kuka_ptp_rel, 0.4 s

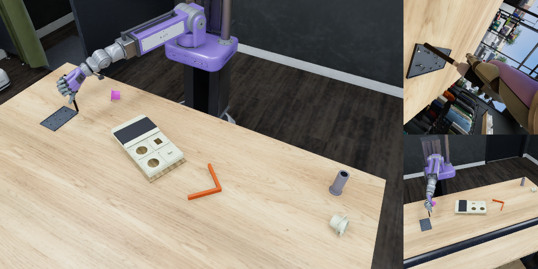R joints 19 87 38 -24 -18 -60, 715 -286 152, 39 -87 -31, 88 45 -15, 0, tips 65 96 78, 21 46 88, 5 37 82, -11 35 78, -28 39 73. Torso joints 530. Base. Camera 1426 809 1021, -62 -33 -71, -48 88 1

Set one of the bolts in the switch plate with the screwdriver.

PTP_REL {A1 0.72, A2 -0.25, A3 1.9, A4 1.62, A5 0.50, A6 -1.75}
